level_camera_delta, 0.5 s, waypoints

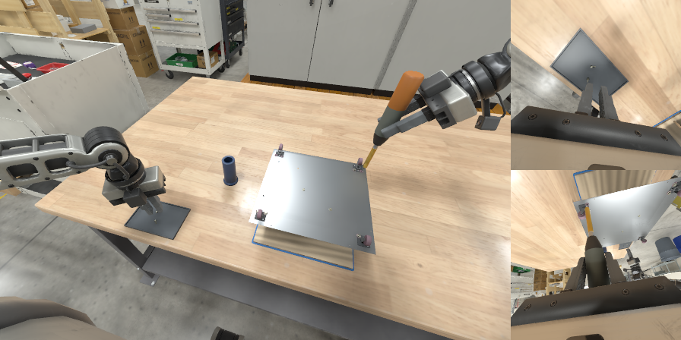R 283 254 378, -66 73 16, -23 0 -97, 34. L -258 448 298, 4 100 5, 96 -5 28, 13. Base. Head 16 46. Camera 510, 0 72 70, 100 0 0

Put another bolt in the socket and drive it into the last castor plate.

R500499500500500500466 L491531485494493504498 B500500500 E501500
